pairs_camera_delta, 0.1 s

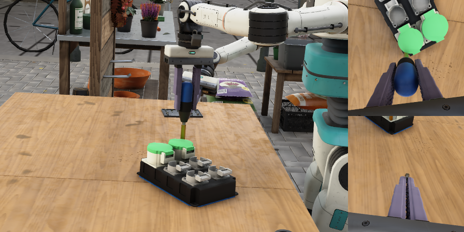R 41 -7 1936, -34 75 -57, -94 -24 26, 3. L 32 -30 1627, -7 97 25, -95 2 -31, 36. Base. Camera 1363, 6 -96 -27

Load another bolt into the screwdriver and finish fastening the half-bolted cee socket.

R: position x=+6 y=+14 z=-37 rotation rx=-9.5 ry=+0.6 rz=+1.5 grip=-3 | L: position x=+1 y=+8 z=+2 rotation rx=+0.3 ry=+0.2 rz=-0.5 grip=-36 | base forward=+0 left=+0 turn_left=+0.0
